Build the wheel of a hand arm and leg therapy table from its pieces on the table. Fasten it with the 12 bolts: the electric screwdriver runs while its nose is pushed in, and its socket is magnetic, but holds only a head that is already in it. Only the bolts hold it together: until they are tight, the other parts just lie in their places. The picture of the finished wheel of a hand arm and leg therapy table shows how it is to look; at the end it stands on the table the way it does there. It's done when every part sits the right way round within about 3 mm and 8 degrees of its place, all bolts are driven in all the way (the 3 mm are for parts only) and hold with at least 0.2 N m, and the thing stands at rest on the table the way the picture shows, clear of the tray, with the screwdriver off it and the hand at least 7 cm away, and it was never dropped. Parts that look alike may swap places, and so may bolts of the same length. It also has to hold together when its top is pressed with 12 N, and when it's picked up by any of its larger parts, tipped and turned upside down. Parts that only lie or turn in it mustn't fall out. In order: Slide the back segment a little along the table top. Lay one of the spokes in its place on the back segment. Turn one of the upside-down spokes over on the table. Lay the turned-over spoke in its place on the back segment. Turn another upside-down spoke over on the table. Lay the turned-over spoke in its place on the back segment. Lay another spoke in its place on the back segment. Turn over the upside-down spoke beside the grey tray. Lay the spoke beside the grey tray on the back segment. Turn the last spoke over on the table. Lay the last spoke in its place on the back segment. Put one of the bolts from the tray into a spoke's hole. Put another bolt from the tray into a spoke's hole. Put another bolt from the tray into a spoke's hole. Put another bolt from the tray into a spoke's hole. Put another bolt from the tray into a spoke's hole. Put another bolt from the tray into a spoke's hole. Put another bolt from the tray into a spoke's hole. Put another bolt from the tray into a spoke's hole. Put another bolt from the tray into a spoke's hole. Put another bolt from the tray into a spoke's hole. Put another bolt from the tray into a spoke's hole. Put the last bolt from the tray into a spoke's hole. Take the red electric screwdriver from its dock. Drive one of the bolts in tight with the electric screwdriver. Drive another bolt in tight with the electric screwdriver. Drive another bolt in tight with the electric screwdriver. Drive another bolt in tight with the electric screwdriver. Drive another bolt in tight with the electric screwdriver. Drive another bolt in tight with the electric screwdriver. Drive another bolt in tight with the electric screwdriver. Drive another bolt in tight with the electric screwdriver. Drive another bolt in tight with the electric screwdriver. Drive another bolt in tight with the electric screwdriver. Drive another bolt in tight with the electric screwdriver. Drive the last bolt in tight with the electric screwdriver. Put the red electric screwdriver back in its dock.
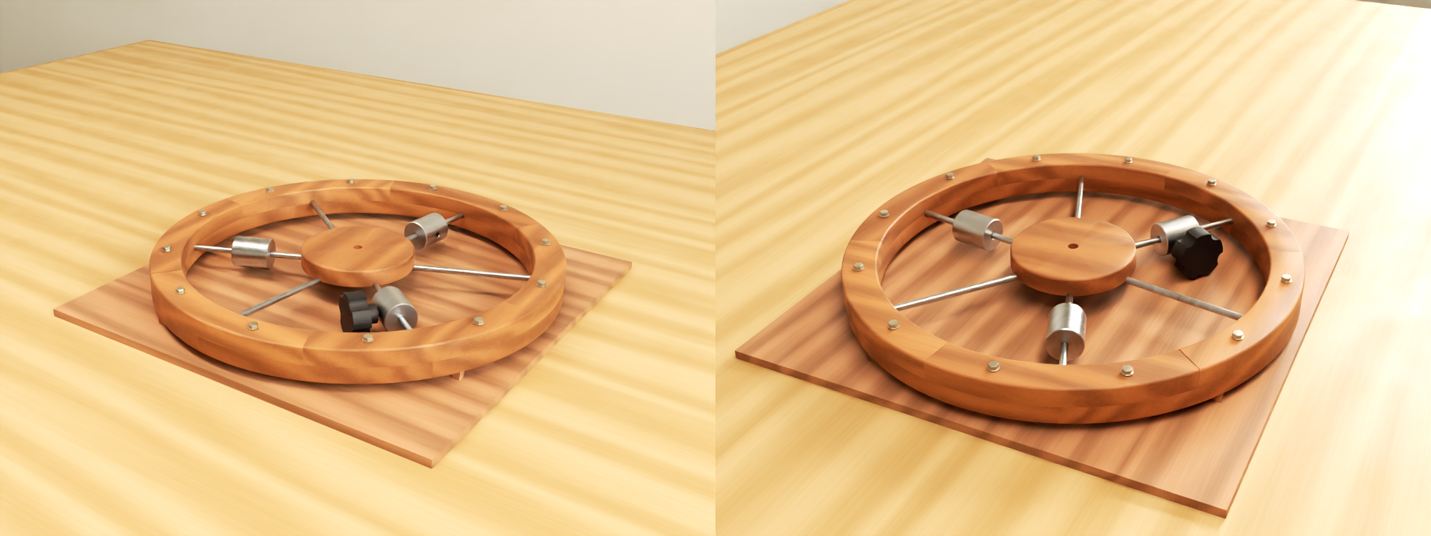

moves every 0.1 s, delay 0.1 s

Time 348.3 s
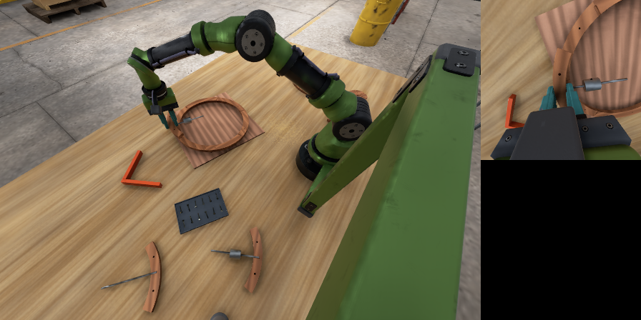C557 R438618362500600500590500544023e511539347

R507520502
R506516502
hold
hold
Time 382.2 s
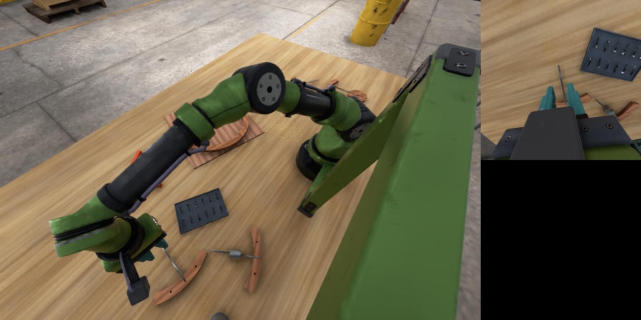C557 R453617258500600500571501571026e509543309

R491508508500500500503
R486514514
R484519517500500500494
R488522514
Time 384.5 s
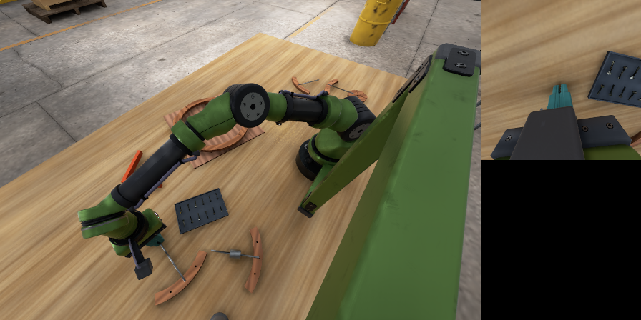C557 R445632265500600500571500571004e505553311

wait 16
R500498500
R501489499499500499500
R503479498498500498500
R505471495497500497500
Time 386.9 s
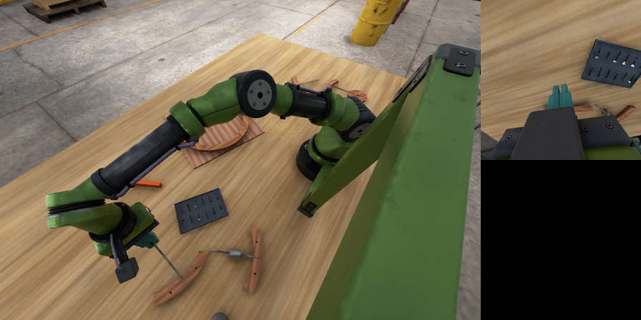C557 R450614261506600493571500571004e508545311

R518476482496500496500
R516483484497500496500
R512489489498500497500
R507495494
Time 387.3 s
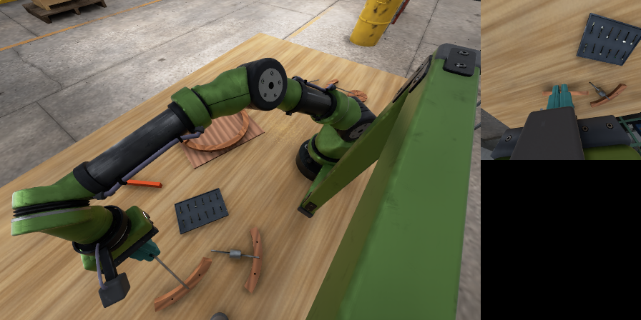C557 R457605254512599488571500571004e510542309

hold
hold
hold
hold
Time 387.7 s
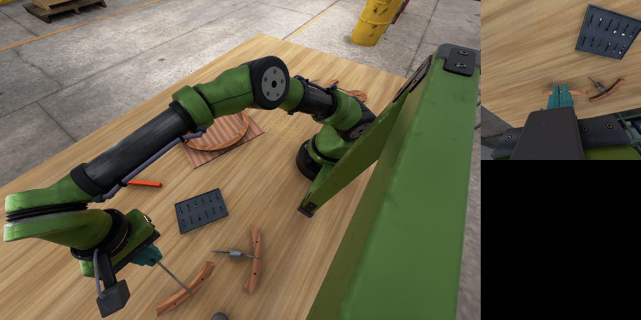C557 R458604253512599488571500571004e511541309

hold
hold
hold
hold
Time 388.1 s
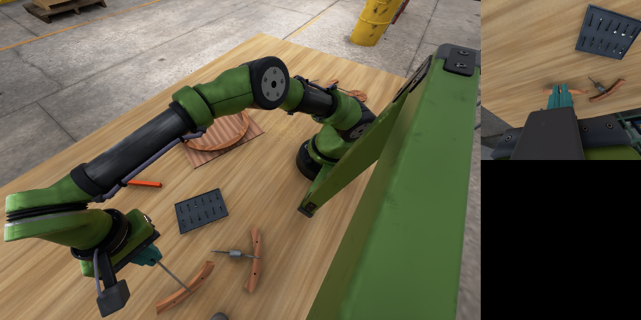C557 R458604253512599488571500571004e511541309

hold
hold
hold
hold
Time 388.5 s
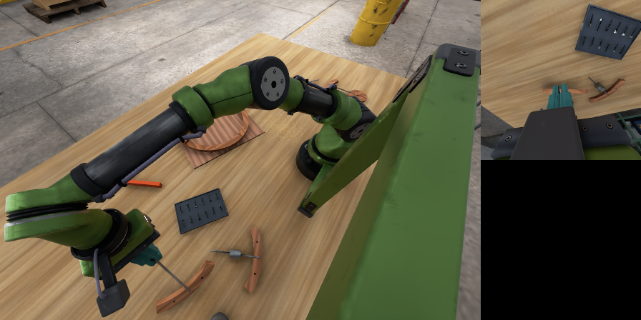C557 R458604253512599488571500571004e511541309

hold
hold
hold
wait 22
R502494503
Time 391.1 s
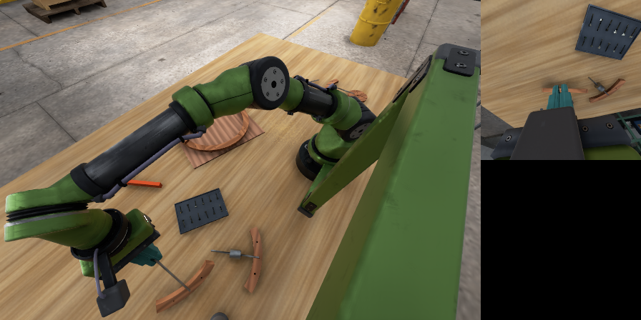C557 R458604253512599488571500571004e511541309

R504487507500501500500
R509483518502505501500
R514482530504509503500e517466529
R519483539505512504500
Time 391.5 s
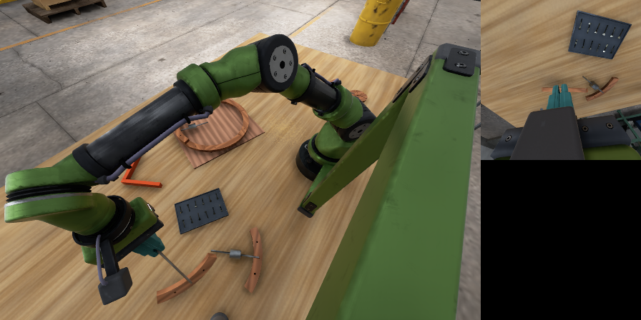C557 R463597262508599491577500564004e515532316

R521484543506514504500
R523486546507516503500
R524488547508516503500
R524490547508516502500
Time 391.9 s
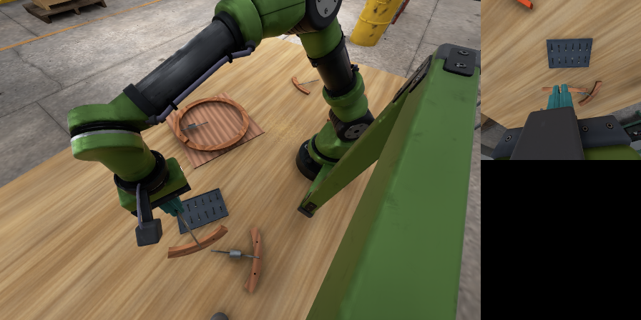C557 R471592280501600499588499547004e530516327

R524491546508516502500
R524491545509516502500
R523492545509516501500
R523493545509517500500
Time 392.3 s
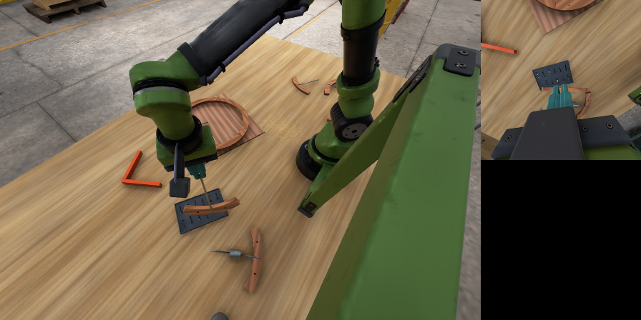C557 R483588302499599512598498521004e546507330

R524493545509516500500
R525493546510516500500
R525493547510516499500
R526494546509516498500
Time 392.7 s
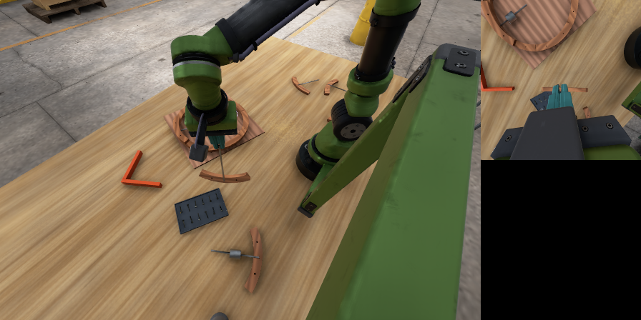C557 R492586320503597524600497499004e560503330

R528494546509516498500
R530495546509516498500
R531496545509516498500
R531496545509516497500
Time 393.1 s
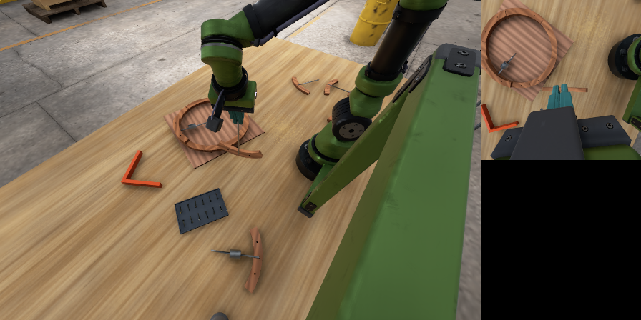C557 R505584339512593535597496475004e570502329

R531494545509516496500
R532495545509516496500
R532497544509516496500
R533498542509516495500
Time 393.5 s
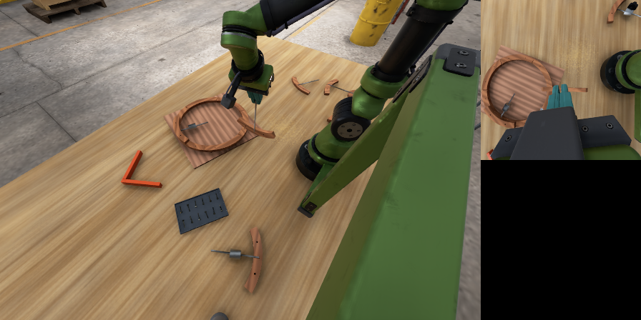C557 R519582359526587542588496452004e575502328

R533498541508516495500
R533500542508516495500
R532502543508516494500
R532504542507516494500
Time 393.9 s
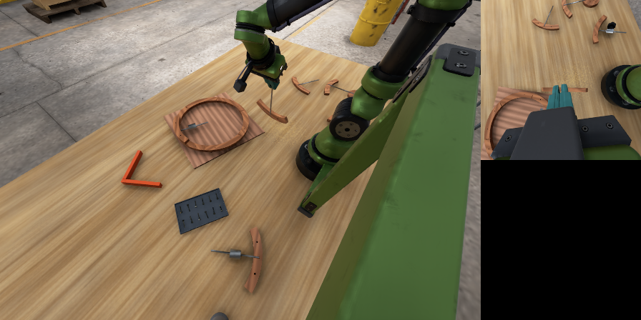C557 R534582377543579543573497432004e574502329

R531506541507515494500
R530509541507515494500
R529512541506515494500
R528514541505514494500
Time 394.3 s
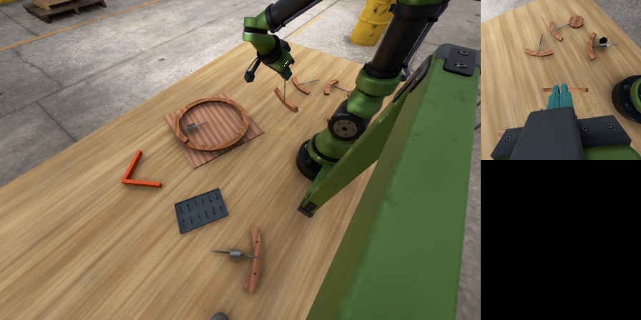C557 R549587397561570537553499415004e567502336

R527516540505513494500
R524521536504511495500
R519525530503509496500
R502526516502505499500e482512528
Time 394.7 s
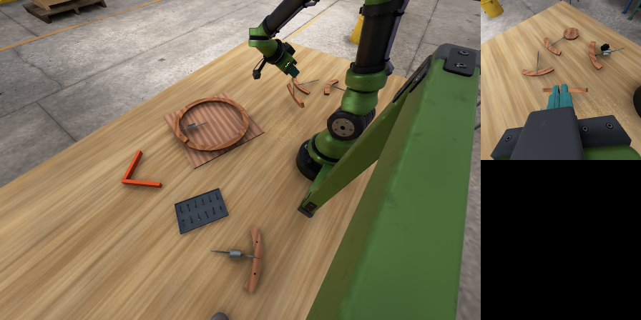C557 R558597410571564530539500408004e556506349

R481525499499502503500
R469524490497500508500
R467524488495499514500
R469527489493499517500
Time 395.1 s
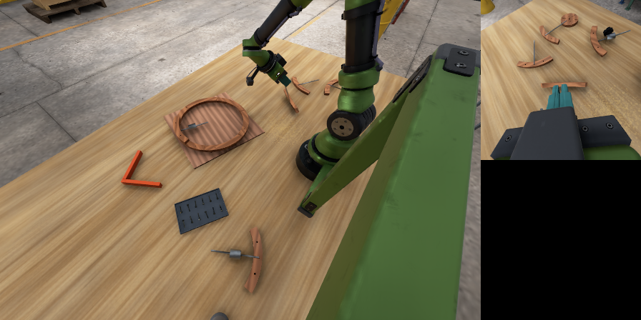C557 R546607406561575525538500408004e552509355

R471530489493500518500
R475532490493500518500
R480534491493500518500
R484534493493499517500
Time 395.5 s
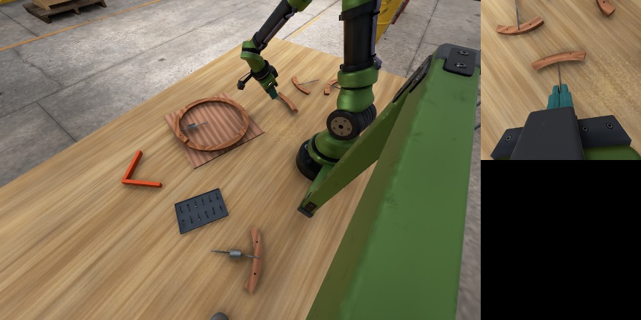C557 R536621402540590517538500407004e552511358

R489532495494500515500
R493524497495500511500
R496515499497500507500
R498509501498499505500
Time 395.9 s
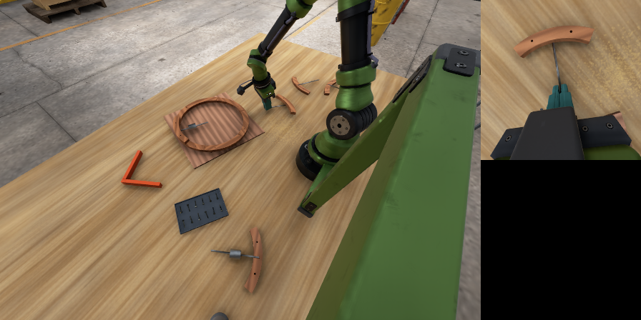C557 R533630401527596511538500407004e553513363

R499507500499499504500
R500504500
hold
hold
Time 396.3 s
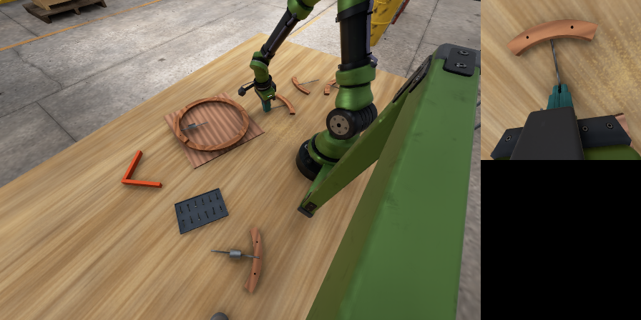C557 R533632401524597510539500408004e553513365

hold
R500500500
hold
R500500500500500500514
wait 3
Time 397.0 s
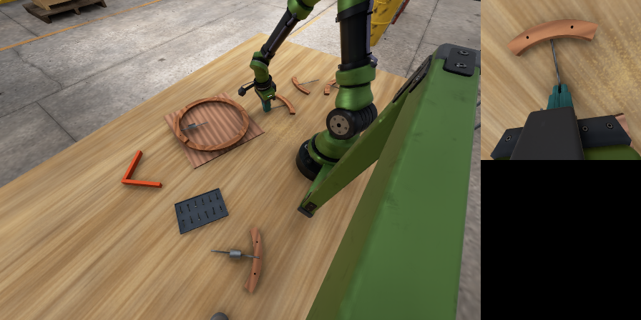C557 R533632401524597510539501408015e553513365

hold
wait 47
R500494500
R501486500500500500504
R501482501499495500500
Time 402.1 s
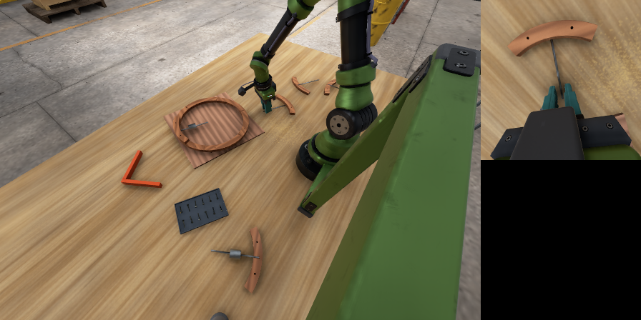C557 R533630401524597511539501408018e554512363

R502482502497487501510
R503483502496483501500
R505485502496482501506
R506486503497482501500
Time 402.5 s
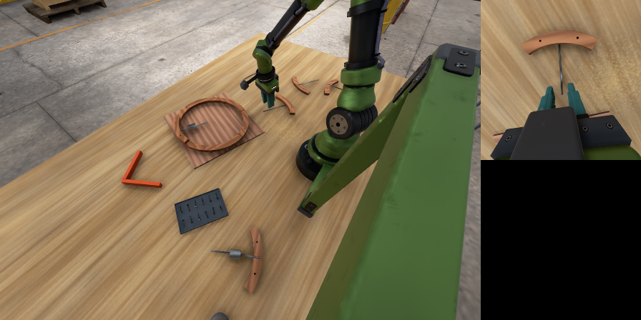C557 R535622402520597511558497419034e560508358

R506487504497483501505
R507488504496483501500
R509489503496482502505
R509491503497482502500
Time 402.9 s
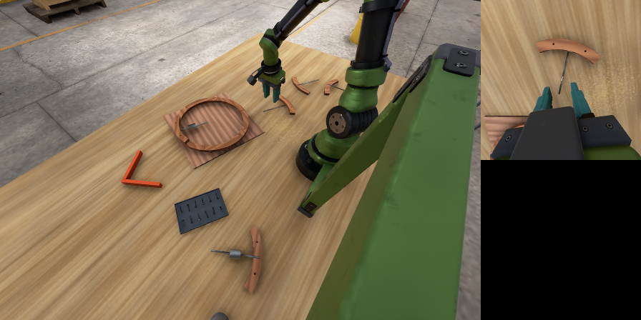C557 R537617404515598510575495435044e565506354

R509493503497482501500
R509494503496482501500
R511496504496483501500
R511497505497483501500
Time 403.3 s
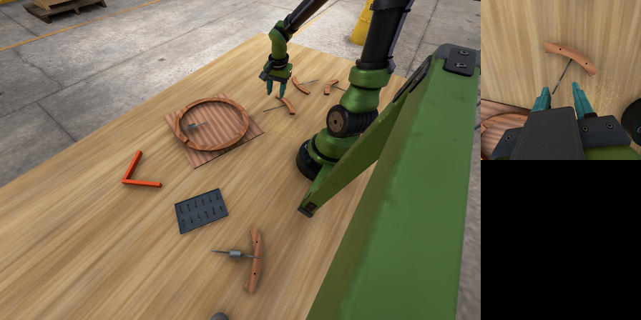C557 R541614405510599509590494458044e569505352

R511499506497482501500
R511500506496482501500
R512500505496482501500
R512500504497482501500
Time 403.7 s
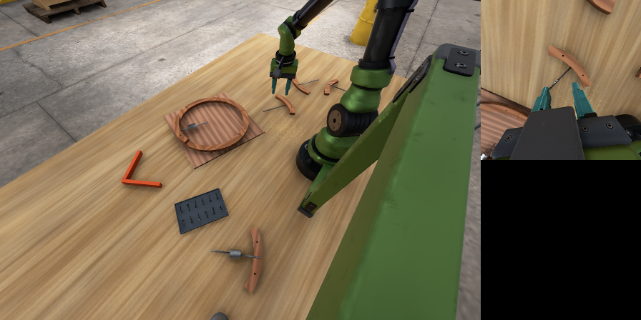C557 R547613407506600505599495487044e571505353

R512501505497482501500
R512503505496483501500
R512505505496483501500
R513506506497482502500e502503508
